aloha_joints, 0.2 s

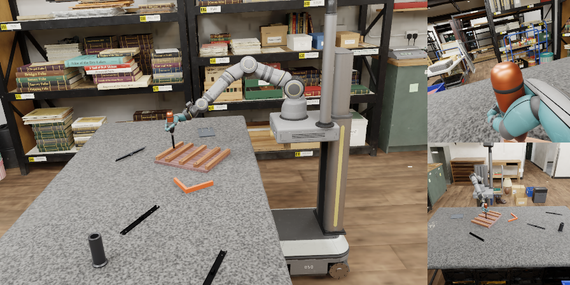R joints 13 59 33 79 5 -15 33, 714 166 173, 43 73 -53, 87 -50 2, 0, tips 13 31 101, 17 38 104, 3 35 101. Torso joints 550. Base. Camera 423 1842 743, 4 -93 -36, -100 -2 -6
[0.229, 1.023, 0.583, 1.371, 0.094, -0.270, 0.573, 0.00, 0.013, 0.031, 0.101, 0.017, 0.038, 0.104, 0.003, 0.035, 0.101, 0.550, 0.000, 0.000, 0.000]

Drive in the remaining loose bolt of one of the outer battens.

[0.429, 1.000, 0.708, 1.521, -0.056, -0.301, 0.599, 0.00, 0.016, 0.045, 0.096, 0.016, 0.021, 0.094, 0.004, 0.034, 0.100, 0.550, 0.000, 0.000, 0.000]
